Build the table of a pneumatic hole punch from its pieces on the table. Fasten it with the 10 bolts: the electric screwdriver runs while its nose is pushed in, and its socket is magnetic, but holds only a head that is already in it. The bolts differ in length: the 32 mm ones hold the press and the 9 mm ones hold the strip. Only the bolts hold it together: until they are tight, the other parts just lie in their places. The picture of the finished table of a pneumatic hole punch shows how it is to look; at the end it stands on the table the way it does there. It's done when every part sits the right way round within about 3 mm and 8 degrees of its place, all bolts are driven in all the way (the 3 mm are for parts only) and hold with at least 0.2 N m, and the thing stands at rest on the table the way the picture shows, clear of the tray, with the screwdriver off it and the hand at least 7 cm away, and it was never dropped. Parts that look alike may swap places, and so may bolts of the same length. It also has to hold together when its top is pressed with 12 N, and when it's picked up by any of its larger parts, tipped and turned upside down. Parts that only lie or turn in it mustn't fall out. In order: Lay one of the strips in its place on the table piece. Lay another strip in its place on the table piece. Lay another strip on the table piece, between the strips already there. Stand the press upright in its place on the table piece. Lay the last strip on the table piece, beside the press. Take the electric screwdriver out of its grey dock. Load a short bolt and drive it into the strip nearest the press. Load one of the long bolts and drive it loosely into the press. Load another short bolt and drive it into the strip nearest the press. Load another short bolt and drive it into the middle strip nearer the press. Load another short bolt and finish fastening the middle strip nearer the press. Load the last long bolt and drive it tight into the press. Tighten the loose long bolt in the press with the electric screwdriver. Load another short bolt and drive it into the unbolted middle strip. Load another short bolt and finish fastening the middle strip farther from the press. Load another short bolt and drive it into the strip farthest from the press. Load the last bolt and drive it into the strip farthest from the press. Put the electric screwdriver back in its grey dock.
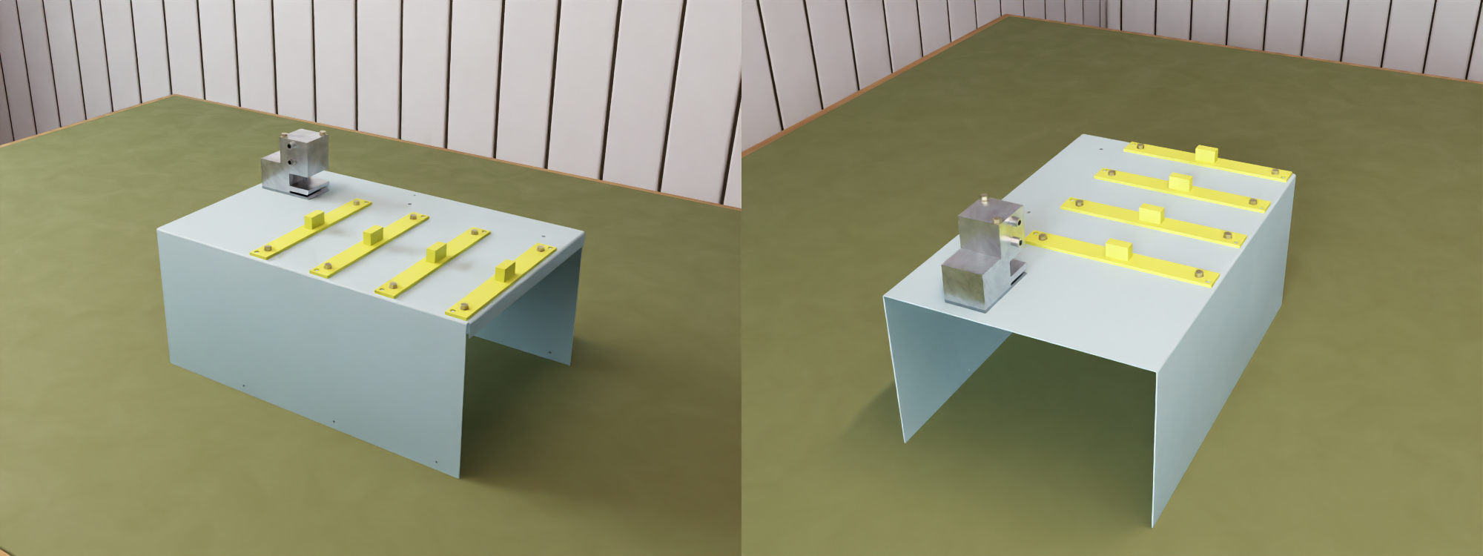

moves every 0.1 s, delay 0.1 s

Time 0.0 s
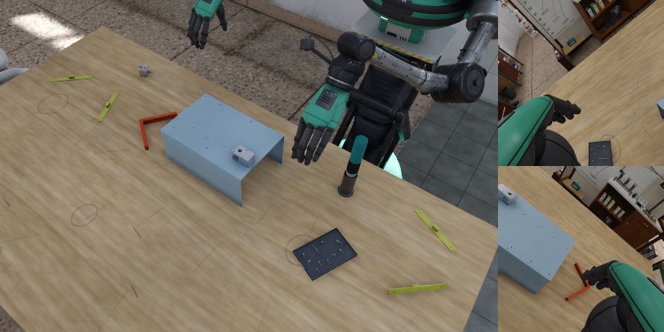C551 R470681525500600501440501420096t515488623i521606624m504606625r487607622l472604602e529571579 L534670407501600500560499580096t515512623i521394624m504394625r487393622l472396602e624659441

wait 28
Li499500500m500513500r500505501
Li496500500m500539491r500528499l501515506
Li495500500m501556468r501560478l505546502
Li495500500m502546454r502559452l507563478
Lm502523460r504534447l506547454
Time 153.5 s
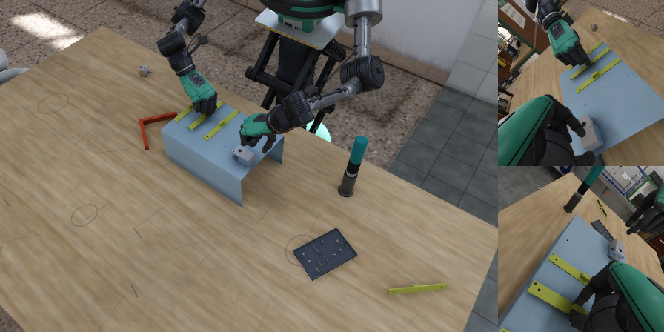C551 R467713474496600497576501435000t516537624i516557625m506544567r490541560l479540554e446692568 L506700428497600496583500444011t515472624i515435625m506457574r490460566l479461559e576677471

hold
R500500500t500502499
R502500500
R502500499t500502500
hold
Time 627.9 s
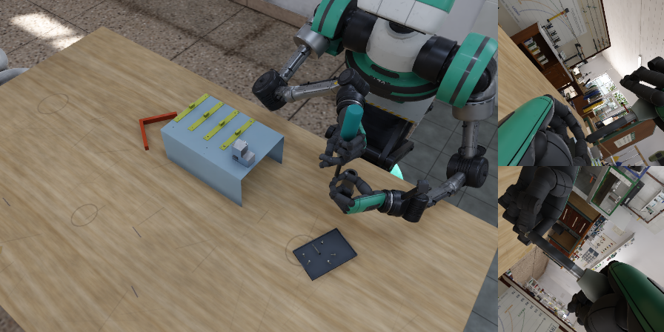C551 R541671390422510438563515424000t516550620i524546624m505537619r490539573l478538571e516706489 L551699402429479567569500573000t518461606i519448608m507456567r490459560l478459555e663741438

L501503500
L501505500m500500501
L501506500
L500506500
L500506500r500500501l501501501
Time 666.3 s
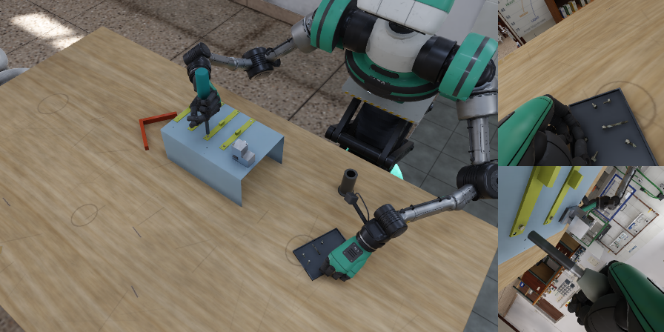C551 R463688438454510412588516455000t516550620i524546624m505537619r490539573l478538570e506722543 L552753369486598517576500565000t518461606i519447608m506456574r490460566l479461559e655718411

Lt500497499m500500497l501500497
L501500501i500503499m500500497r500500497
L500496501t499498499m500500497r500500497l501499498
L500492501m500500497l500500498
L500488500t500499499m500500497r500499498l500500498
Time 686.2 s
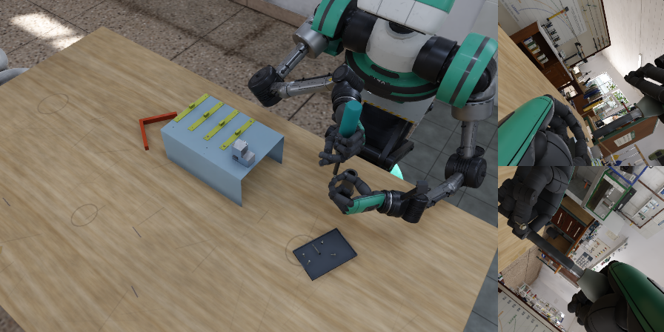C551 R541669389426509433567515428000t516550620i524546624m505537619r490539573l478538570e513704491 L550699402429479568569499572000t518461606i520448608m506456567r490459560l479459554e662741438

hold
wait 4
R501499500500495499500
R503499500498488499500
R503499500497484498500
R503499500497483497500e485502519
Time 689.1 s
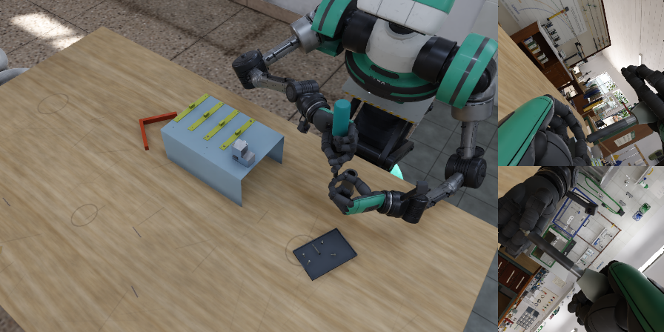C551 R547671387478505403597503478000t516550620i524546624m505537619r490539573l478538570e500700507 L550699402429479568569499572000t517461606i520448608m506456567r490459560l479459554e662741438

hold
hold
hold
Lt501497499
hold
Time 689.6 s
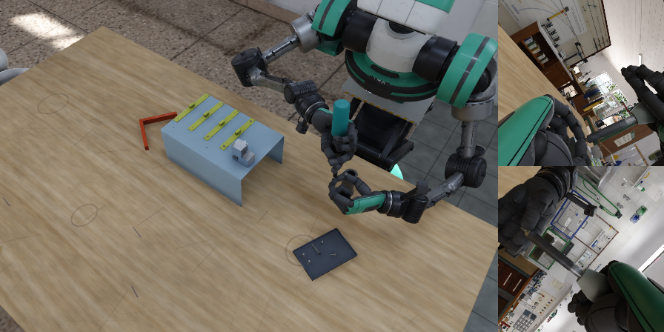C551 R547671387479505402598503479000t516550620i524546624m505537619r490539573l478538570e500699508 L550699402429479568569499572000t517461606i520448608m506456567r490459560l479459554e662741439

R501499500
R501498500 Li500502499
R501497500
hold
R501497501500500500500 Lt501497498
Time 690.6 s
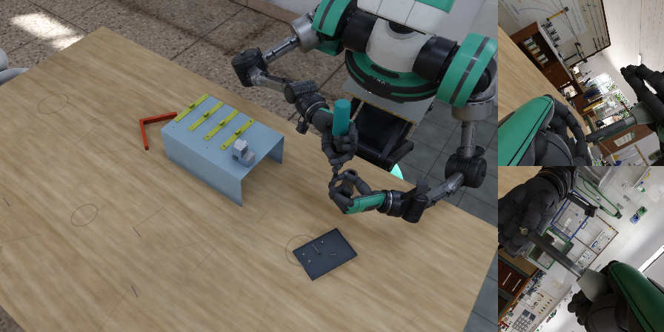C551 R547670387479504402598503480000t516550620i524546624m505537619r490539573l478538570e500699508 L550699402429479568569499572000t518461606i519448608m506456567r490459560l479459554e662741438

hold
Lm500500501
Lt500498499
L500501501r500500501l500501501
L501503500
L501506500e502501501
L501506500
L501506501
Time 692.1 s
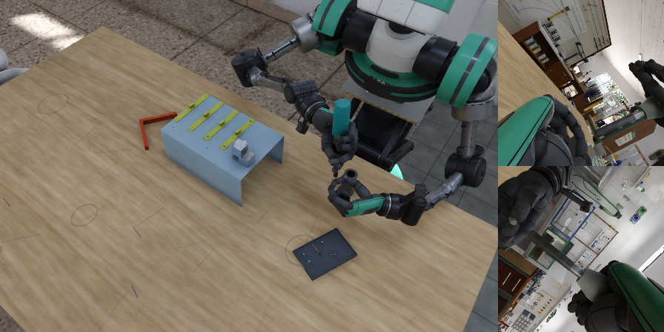C551 R547670387479504402598503480000t516550620i524546624m505537619r490539573l478538570e500699508 L550702402429479568569499572000t518461606i519448608m506457569r490459561l478460555e663742440

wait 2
R500497500
R500495500
R500493500501502500500
R502489501502505498500
R505485501503509497500 L501498501
R506483500503513496500 L501495501
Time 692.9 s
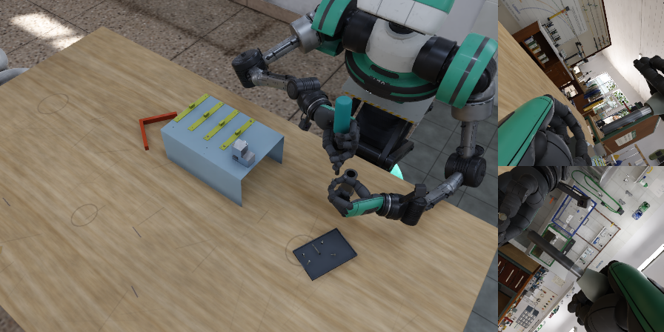C551 R547667387475505403597502475000t516550620i524546624m505537619r490539573l478538570e500698507 L550702402429479568569499572000t518461606i519448608m506457569r490459561l478460555e663742440

R506483499503516496500 L500492501
R507483498504517495500 L500491501500500501500
R507483498504517495500 L500492500
R508484498504517495500 L500495500
R507484499503517495500
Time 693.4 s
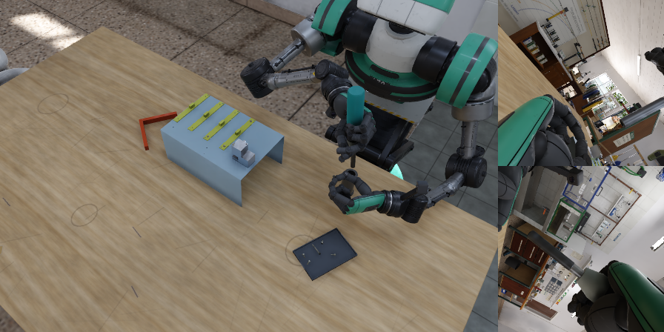C551 R549659386451513414586497450000t516550620i524546624m505537619r490539573l478538570e507698495 L550699402429479568569500572000t518461606i519448608m506457569r490459561l478460555e663741439

R507484499503516495500
R506485499503515495500e515481479
R505487499503513496500e510477484
R504490500503509497500
R503495501502505499500
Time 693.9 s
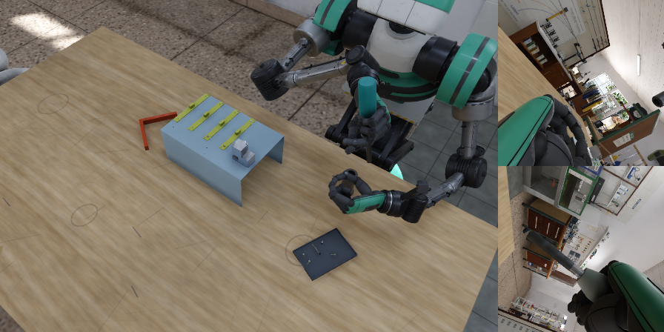C551 R551653386432521430570493429000t516550620i524546624m505537619r490539573l478538570e515691484 L550699402430479568569500572000t518461606i519448608m506457569r490459561l478460555e662741438

hold
R500499501
Lt499498499
R500498501500500499500
hold
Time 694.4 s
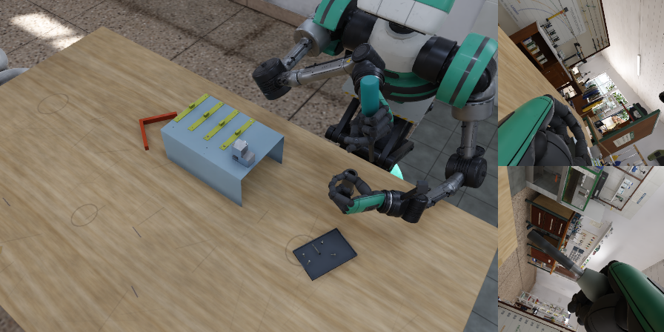C551 R552652386430522432568493427000t516550620i524546624m505537619r490539573l478538570e516688482 L550699402429479568569500572000t518461606i519448608m506457569r490459561l478460555e662741438

Lt500498499
hold
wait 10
Lt501498499
hold
hold
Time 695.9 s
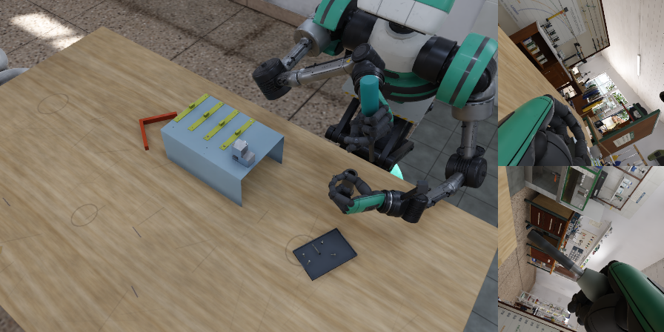C551 R551652386430522432568492427000t516550620i524545624m505537619r490539573l478538570e516689482 L550699402429479568569500572000t517461606i519448608m506457569r490459561l478460555e662741438

hold
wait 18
R499500501
R496504502501500503500
R491510504502500506500
R484516506504500510500
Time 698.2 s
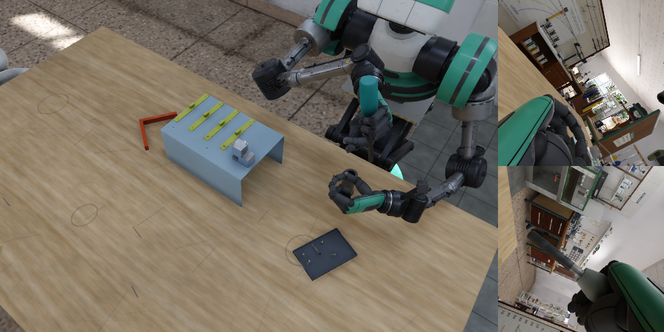C551 R551653386430521432568494427000t516550620i524545624m505537619r490539573l478538570e516689483 L550699402429479568569500572000t518461606i519448608m506457569r490459561l478460555e662741438

R479522508505500513500
R479526508505500513500
R483526506504500511500
R491522503503500506500e491506513
R497514501
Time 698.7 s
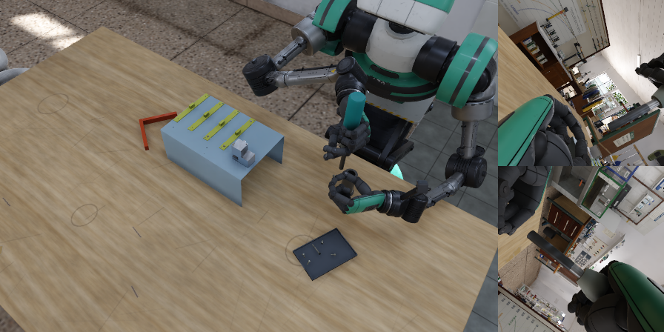C551 R541664389426510433568513428000t516550620i524545624m505537619r490539573l478538570e508693491 L550699402429479568569500572000t518461606i519448608m506457569r490459561l478460555e662741438

R500506501
R501502501
hold
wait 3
Lt500497499
Lm500500499
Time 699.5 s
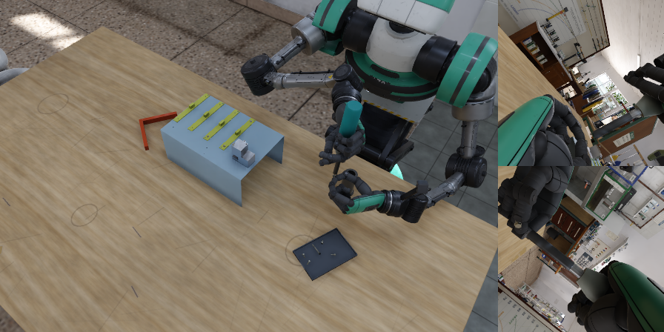C551 R541669390426510433567515428000t516550620i524545624m505537619r490539573l478538570e507694493 L550699402429479568569500572000t518461606i519448608m506457569r490459561l478460555e662741439

Lt500497498r500500499
Ll500499499
R500499500500500500500
Lm500500499
R500499501
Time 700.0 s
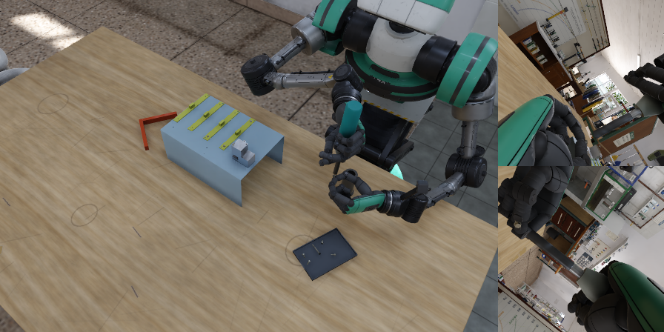C551 R541668390426509433567515428000t516550620i524545624m505537619r490539573l478538570e507694493 L550699402429479568569500572000t517461606i519448608m506457568r490459560l478460554e662741439

hold
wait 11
Li500503498
hold
hold
Ri490476485
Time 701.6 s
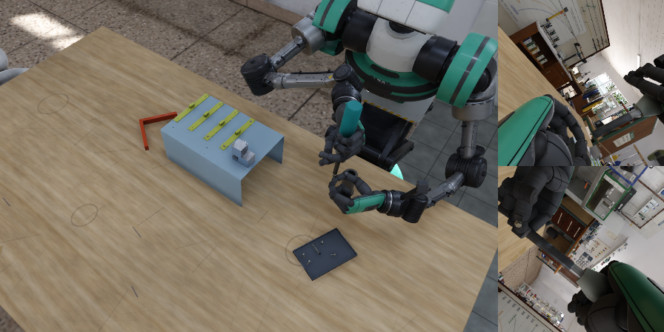C551 R541669390426509433567515428000t516550620i524545624m505537619r490539573l478538570e507694493 L550699402429479568569500572000t517461606i519448608m506457567r490459560l478459554e662741439

Lt501497499
hold
Ri490475484
hold
hold
hold
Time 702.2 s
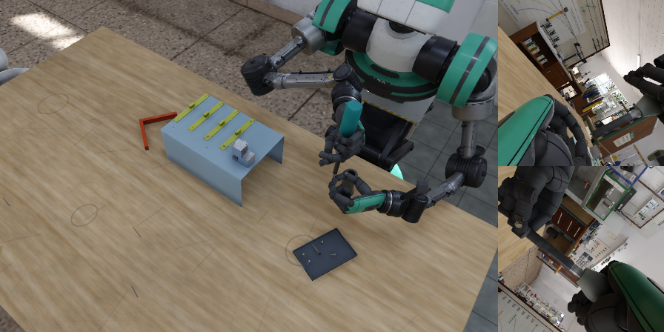C551 R541669390426509433567515428000t516551620i524546624m505537619r490539573l478538570e507694493 L550699402429479568569500572000t518461606i519448608m506457567r490459560l478459554e662741439

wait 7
R500499503498499499500
R500498508492497498500
R499498513487496497500
R498499515485495497500
R498499515484495497500
R498500514484495497500
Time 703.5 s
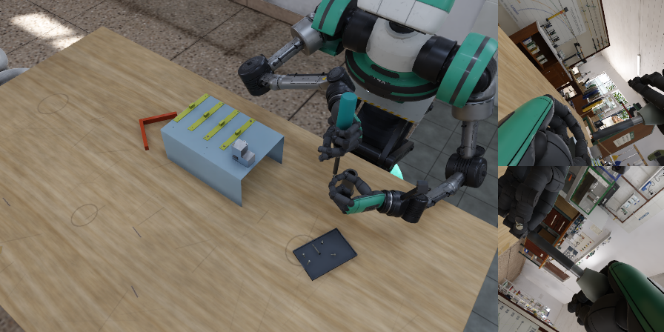C551 R541668394430500429571502430000t516551620i524546624m505537619r490539573l478538570e505701501 L550699402429479568569500572000t518461606i519448608m506457567r490459560l478459554e662741439

R498502514485494497500
R498502514485494496500
R496503514485494496500
R495506513485494496500 Lt500497498
R495508511487495497500e512530524
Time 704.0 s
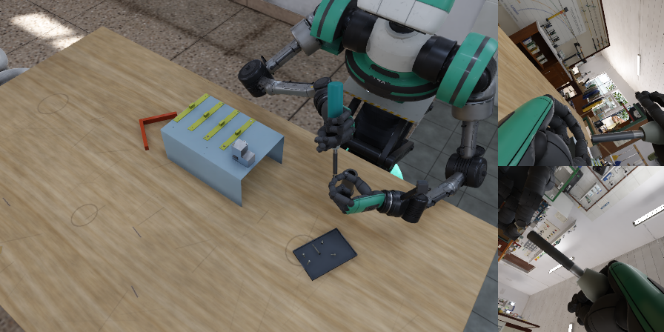C551 R540668401437483424578479441000t516551620i524546624m505537619r490539573l478538570e505715515 L550699402429479568569500572000t518461606i519448608m506457567r490459560l478459554e662741439

R498505506
R500501502
R501499500 L501498501t500497499
R501500500
L500499501
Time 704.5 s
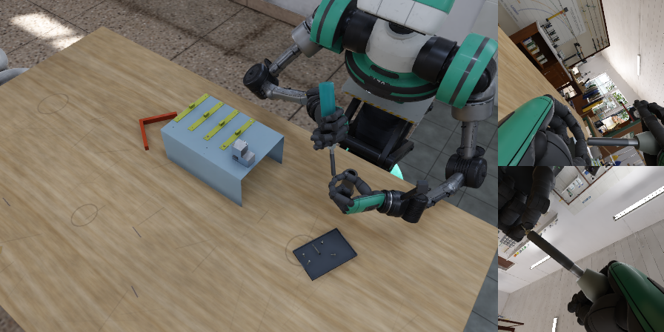C551 R539670404440475424580470447000t516551620i524546624m505537619r490539573l478538570e509723521 L550699402429479568569500572000t518461606i519448608m506457567r490459560l478459554e663741438

R500499500
hold
R500500499500499500500
R501499498499496502500
R501498498500496502500
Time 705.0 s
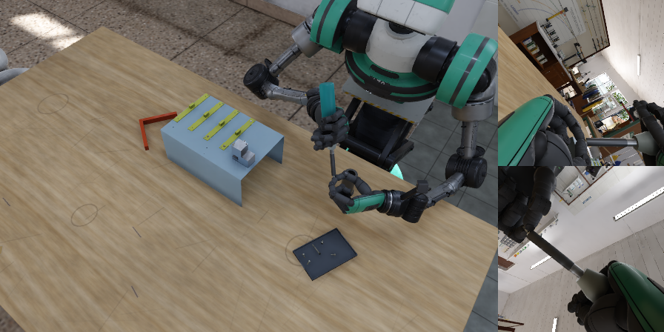C551 R539670404440475424580470447000t516551620i524546624m505537619r490539573l478538570e509723521 L550699402429479568569500572000t518461606i519448608m506457567r490459560l478459554e663741438

R500499499501500500500 Li501504498
R499501500501506496500
R498502502502510494500
R498501503502509495500
R500499502500500500500 L500499501
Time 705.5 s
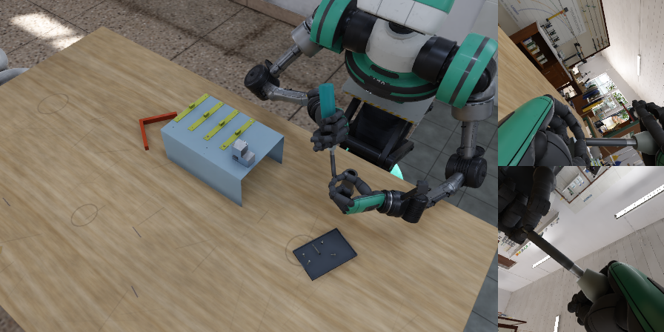C551 R538671404438477425577469445000t516551620i524546624m505537619r490539573l478538570e510724520 L550699402429479568569500572000t517460606i519447608m506457567r490459560l478459554e662741438

R502498500498492505500
R504497499498489507500
R503497499499492505500 Lt501498499
R500499500500500500500
R497501501502506496500
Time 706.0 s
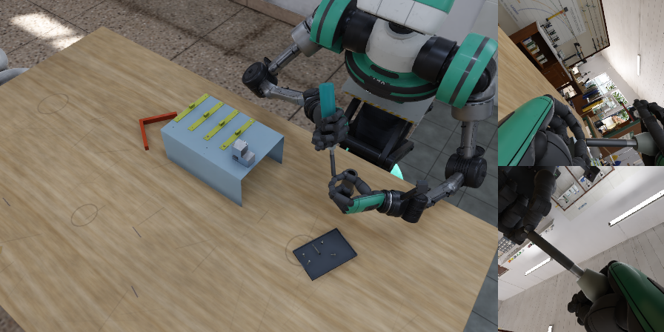C551 R540670403446472421584473453000t516551620i524546624m505537619r490539573l478538570e508722522 L550699402430479568569500572000t517461606i519448608m506457567r490459560l478459554e662741438

R498500501502506496500
R500499500
hold
hold
hold
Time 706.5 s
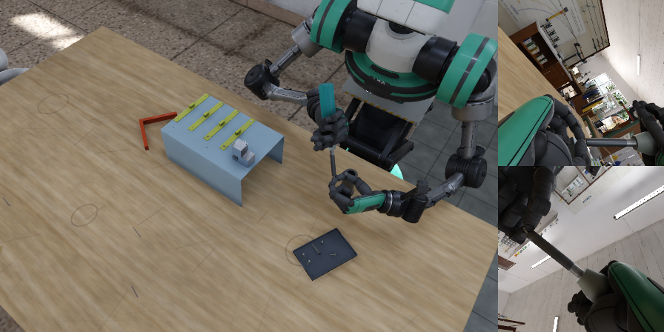C551 R539671404440475424579470447000t516551620i524546624m505537619r490539573l478538570e510724521 L550699402430479568569500572000t517461606i519448608m506457567r490459560l478459554e662741438

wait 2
R500500500
hold
R500500499
R501500499
R501500500
R500500501
R500500501
hold
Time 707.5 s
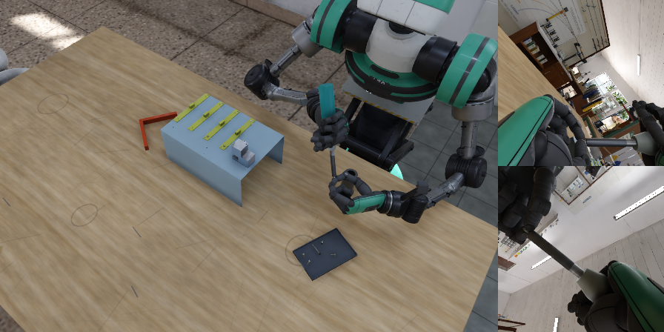C551 R539671404440476424580470447000t516551620i524546624m505537619r490539573l478537570e510724521 L550699402430479568569500572000t517461606i519448608m506457567r490459560l478459554e662741438

R501500500t514525484
hold
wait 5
Lt501498500
Lm500500501
Lt501499500
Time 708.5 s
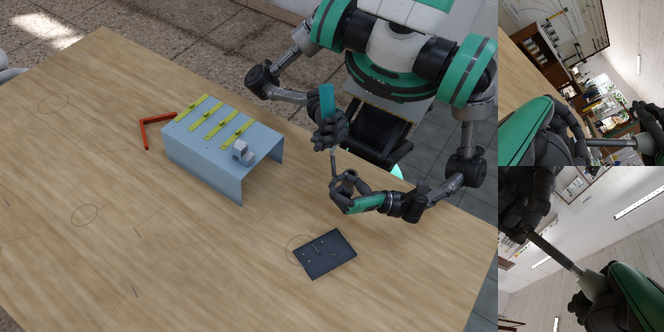C551 R539671404440476424579470447000t516550620i524546624m505537619r490539573l478537570e510724521 L551699402430478568569500572000t517461606i519448608m506457567r490459560l478459554e662741438

L500499501i500503498l501501501
L500500500r500500501
L501502499
L501504497m500500501
L501506496
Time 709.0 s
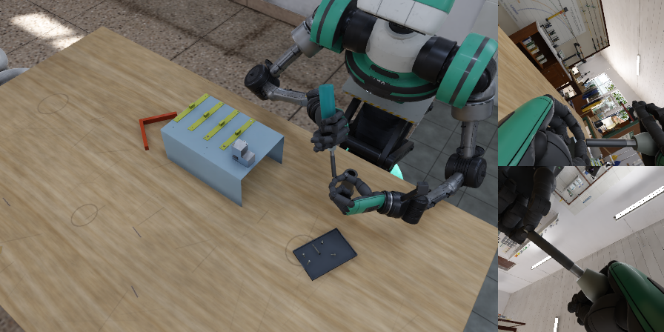C551 R539672403440476424579470447000t516550620i524546624m505537619r490539573l478537570e510724521 L551700402430478568569500572000t517461606i519448608m506457568r490459561l479460555e662741439

L501506496t501498499
L501504497t500498499
Lt500498499
hold
hold
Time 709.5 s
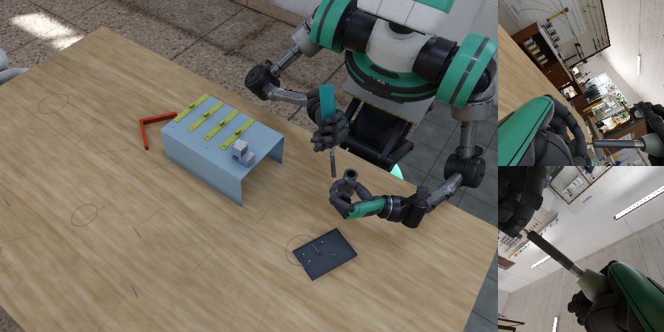C551 R539671404440475424579470447000t516550620i524546624m505537619r490539573l478538570e510724521 L551702400430479568569500572000t518460606i519449607m507457569r490459561l479460555e662742439

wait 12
Ri490475484
hold
hold
hold
hold
hold
hold
hold
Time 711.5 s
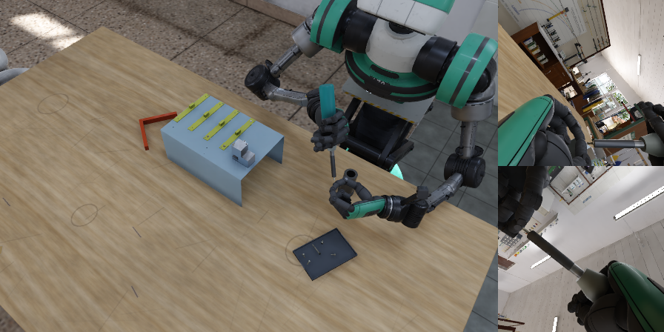C551 R539671404440475424579470447000t516550620i524546624m505537619r490539573l478537570e510724521 L551702400429479568569500572000t518460606i519449607m507457569r490459561l479460555e662742439

hold
hold
hold
hold
hold
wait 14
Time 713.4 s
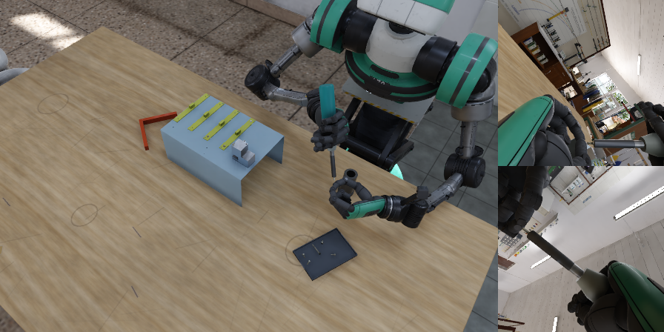C551 R539671404440475424579470447000t516550620i524546624m505537619r490539573l478538570e510724521 L551702400429479568569500572000t518460606i519449607m507457569r490459561l479460555e662742439

hold
hold
hold
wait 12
Re512512500
Re524523499
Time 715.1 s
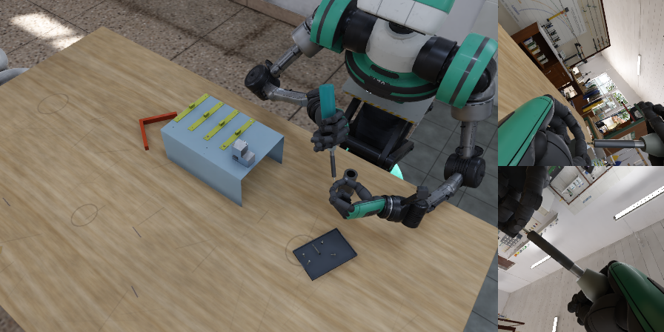C551 R539671404440475424579470447000t516550620i524546624m505537619r490539573l478537570e510724521 L551702400429479568569500572000t518460606i519449607m507457569r490459561l479460555e662742439

Re529525498
Re527522498
Re528519497
Re528517497
Re528515496
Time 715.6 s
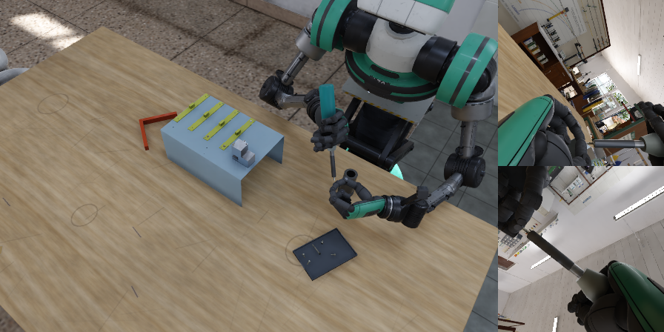C551 R539671403440475424580470447000t516550620i524546624m505537619r490539573l478537570e524736520 L551702400429479568569500572000t518460606i519449607m507457569r490459561l479460555e662741439

Re528514496
Re520509497
hold
hold
hold
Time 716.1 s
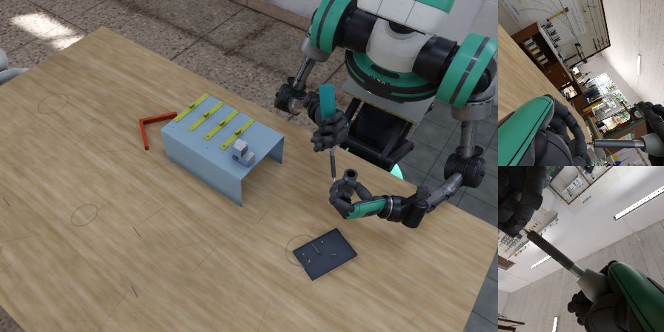C551 R539671404440475424580470447000t516551620i524546624m505537619r490539573l478537570e535741518 L551702400429479568569500572000t518460606i519449607m507457569r490459561l479460555e662741439

hold
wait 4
Lt500499500i500500499m500500501r500501501l500500501
L500500500t500500499i500498500m500500502r500500502l500500502
L500501500t500505500i499492501m500500502r500500502l500501504
L500501501i499492501m500500502r500500502
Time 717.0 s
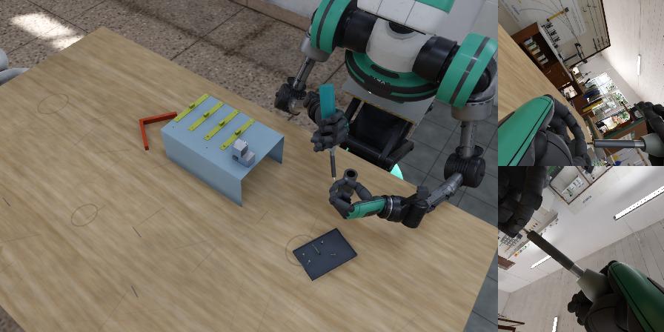C551 R539671404440475424579470447000t516551620i524546624m505537619r490539573l478537570e535741518 L551702400429479568569500572000t518460606i519448607m507457570r490459562l479460556e662741439

L501501501m500500502r500500502l500500502
L501501501m500500502r500500502
L503503498m500500502
R500499501 L505504496m500500502r500501501
R496500504503500500500 L510504491r500501501
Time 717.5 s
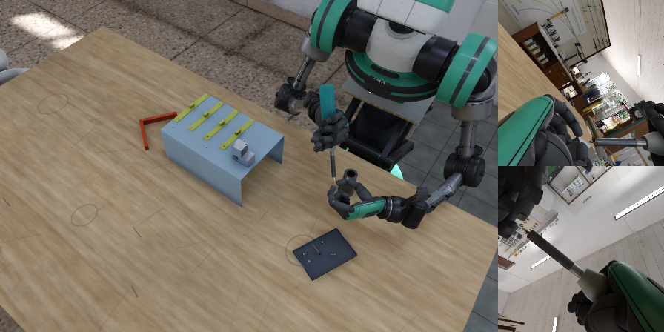C551 R539671404440475424579470447000t516551620i524546624m505537619r490539573l478537570e535741518 L551703400429479568569500572002t518465606i518440608m507457573r490459565l479461559e662742440

R490501509506501500500 L514504487499500499500
R481503518510503500500 L511505488496500497500
R474506527513504500500e475492522 L503507491493501494500
R469508533516504500500 L494511490487502488500
R467510536519504500500 L489516486481503483500
